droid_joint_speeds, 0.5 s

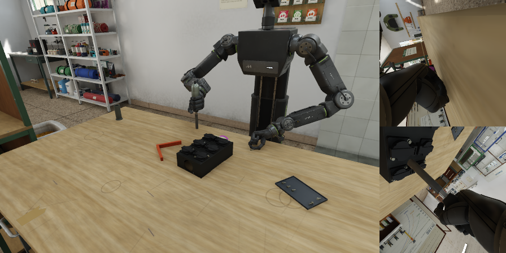R joints 36 39 -51 109 -5 -35 -37, 623 -126 244, 96 -25 -9, 23 96 -16, 0, tips 30 53 86, 16 29 61, 5 26 63, -7 22 60, -18 23 59. L joints -7 39 -41 110 5 -13 -50, 408 102 4, 85 1 -53, -1 100 0, 0, tips 15 -36 90, 16 -43 92, 6 -37 52, -9 -36 47, -18 -35 43. Torso joints 751. Base. Camera 1338 426 577, -72 -55 -42, -59 81 -5

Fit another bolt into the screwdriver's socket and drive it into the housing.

[-0.13, 0.16, 0.09, -0.09, -0.02, 0.28, 0.06, 1.00, 0.000, 0.000, 0.000, 0.001, -0.002, -0.002, 0.000, 0.000, 0.000, 0.000, 0.000, 0.000, 0.000, 0.000, 0.000, 0.00, 0.00, 0.00, 0.00, 0.00, 0.00, 0.00, 1.00, 0.000, 0.000, 0.000, 0.000, 0.000, 0.000, 0.000, 0.000, 0.000, 0.000, 0.000, 0.000, 0.000, 0.000, 0.000, 0.000, 0.000, 0.000, 0.000]
